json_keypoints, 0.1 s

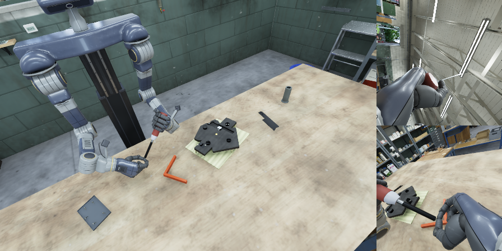R 424 -1 157, -38 76 -53, 92 36 -15, 0, tips 18 39 106, 20 51 108, 7 45 62, -10 43 56, -22 42 51. L 374 102 356, -13 -61 78, -96 -12 -26, 0, tips 36 -63 102, 19 -35 72, 5 -34 71, -9 -31 65, -22 -30 63. Base. Camera 1007 -14 829, -67 30 -68, 51 85 -12
{"right": {"points": [469.1, -91.7, 220.8, 414.5, -4.4, 158.3, 433.0, 2.7, 155.4], "thumb": [18.0, 38.9, 105.7], "index": [19.5, 51.5, 108.0], "middle": [6.7, 45.3, 62.3], "ring": [-10.2, 42.7, 55.8], "little": [-21.8, 41.8, 50.9]}, "left": {"points": [390.1, 176.1, 262.4, 364.8, 101.1, 353.2, 384.0, 103.5, 358.3], "thumb": [35.8, -63.1, 102.4], "index": [19.3, -34.7, 71.8], "middle": [5.4, -33.6, 70.7], "ring": [-8.9, -30.6, 65.3], "little": [-21.6, -29.8, 62.8]}, "base": [0.0, 0.0, 0.000]}

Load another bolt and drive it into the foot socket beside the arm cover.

{"right": {"points": [468.1, -90.5, 221.8, 413.5, -3.3, 159.3, 432.0, 3.9, 156.3], "thumb": [18.7, 43.1, 103.0], "index": [19.5, 47.4, 105.0], "middle": [6.7, 44.5, 63.0], "ring": [-10.4, 42.9, 55.4], "little": [-21.4, 41.8, 51.0]}, "left": {"points": [390.0, 175.6, 263.3, 364.3, 100.8, 354.1, 383.9, 103.3, 359.5], "thumb": [34.2, -65.4, 101.3], "index": [20.6, -43.8, 55.9], "middle": [5.3, -45.6, 58.7], "ring": [-10.9, -43.6, 53.3], "little": [-21.2, -38.8, 47.8]}, "base": [-0.1, -0.1, 0.000]}
